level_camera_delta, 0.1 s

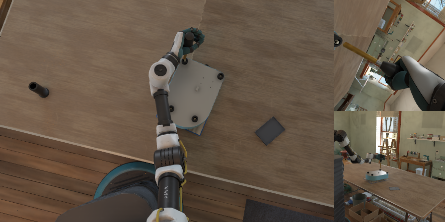R 127 1004 469, 94 19 28, -29 1 96, 0, tips 16 42 122, 21 49 125, 5 44 122, -13 47 121, -27 59 109. Base. Camera 1259, 0 98 19, 100 0 0

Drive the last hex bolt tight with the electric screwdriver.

R511504506500501499500t507518493i497477488m500498498r500501500l501500500 B500500500
